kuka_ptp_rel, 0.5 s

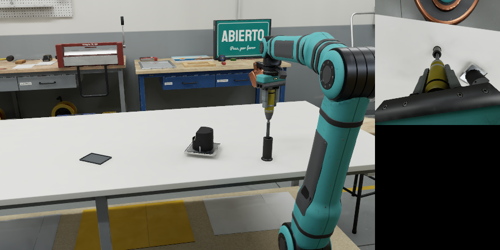R joints 4 -19 113 0 86 -23, 465 -25 241, 1 0 -100, -34 94 0, 36. Camera -814 509 607, 94 -15 -32, -16 -99 -2

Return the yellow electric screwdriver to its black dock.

PTP_REL {A1 0.22, A2 0.47, A3 6.67, A4 0.00, A5 -7.15, A6 -0.20}
GRIP(26.6)
